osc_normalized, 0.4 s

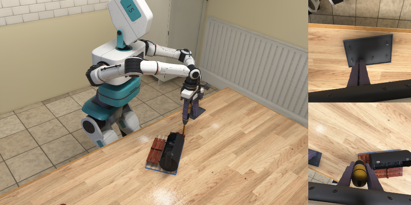R 536 -93 191, 1 -2 -100, 0 -100 2, 36. L 510 178 17, 17 -3 -98, 16 99 0, 2. Base. Camera 935 -1310 1094, -37 75 -55, 88 48 6

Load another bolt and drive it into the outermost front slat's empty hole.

[0.004, -0.005, -0.007, 0.000, 0.000, 0.000, 0.59, 0.000, 0.000, 0.000, 0.000, 0.000, 0.000, 0.99, 0.000, 0.000, 0.000]
